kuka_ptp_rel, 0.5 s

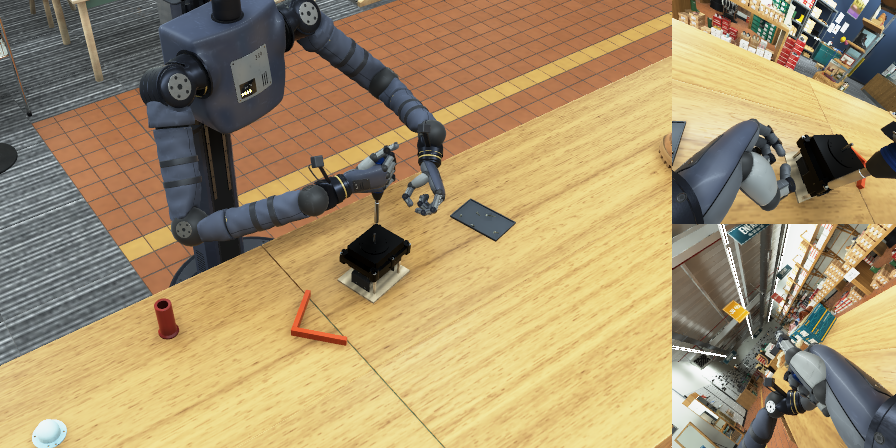R joints 27 22 -35 102 107 -30 23, 509 51 293, -26 96 10, 96 25 13, 0, tips 66 95 79, 21 41 78, 5 38 76, -11 36 74, -29 44 76. L joints 33 35 -38 91 79 -45 40, 579 75 121, -15 -85 -51, -98 9 15, 4, tips 17 -33 107, 18 -61 108, 6 -43 74, -10 -40 66, -21 -39 59. Torso joints 679. Base. Camera 1391 -1172 1415, -48 56 -67, 76 64 -1

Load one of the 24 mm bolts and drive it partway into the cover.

R: PTP_REL {A1 -0.48, A2 -0.41, A3 0.19, A4 -0.45, A5 0.28, A6 -0.29, A7 -0.96}
L: PTP_REL {A1 0.07, A2 -0.07, A3 -0.02, A4 -0.14, A5 0.04, A6 -0.04, A7 -0.06}
L: GRIP(3.5)
